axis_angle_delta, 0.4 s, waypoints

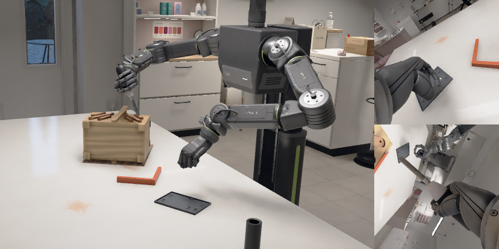R 555 -102 291, 84 42 -33, -39 91 16, 0, tips 14 40 101, 19 45 104, 5 26 96, -11 39 103, -23 39 90. L 444 217 88, 5 -22 -97, -98 -21 0, 0, tips 15 -35 90, 16 -45 91, 5 -37 52, -9 -37 47, -19 -35 42. Base. Camera 1152 1483 622, -47 -84 -26, -88 48 4

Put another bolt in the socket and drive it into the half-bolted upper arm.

right position: -1.9 5.8 -1.8; rotation: 0.46 0.66 -0.59 19.8; thumb: 0.1 1.5 -0.6; index: -0.2 -1.3 -0.6; middle: 0.0 -0.1 -0.1; little: 0.1 -0.2 -0.1
left position: 0.7 -0.1 0.6; rotation: -0.07 -0.10 0.99 1.0; thumb: 0.3 -1.7 -1.2; index: 0.4 1.6 -1.2; middle: 0.0 0.1 0.1; ring: 0.0 0.0 0.0; little: 0.0 0.0 0.0
base: 0.0 0.0 0.0
